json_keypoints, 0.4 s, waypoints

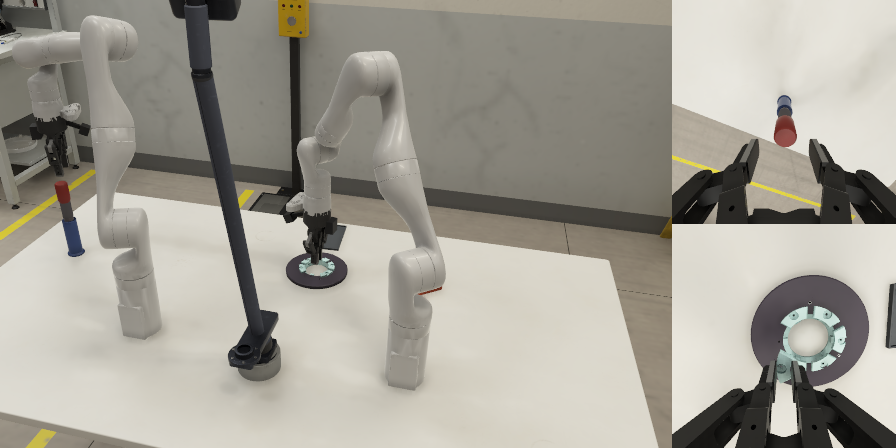R 376 -33 84, -1 0 -100, 99 -15 -1, 16. L 325 687 285, 0 -1 -100, -91 -41 0, 56. Camera -1001 -411 991, 85 20 -49, 24 -97 2
{"right": {"points": [377.3, -33.7, 203.8, 358.0, -30.4, 84.1, 393.5, -36.0, 83.6]}, "left": {"points": [325.6, 687.4, 405.4, 290.9, 671.0, 285.5, 360.0, 702.6, 285.3]}}

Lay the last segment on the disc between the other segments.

{"right": {"points": [374.7, -17.8, 174.1, 360.0, -15.7, 54.3, 386.2, -19.3, 54.0]}, "left": {"points": [321.6, 697.0, 404.0, 286.9, 681.1, 284.1, 356.1, 712.6, 284.0]}}
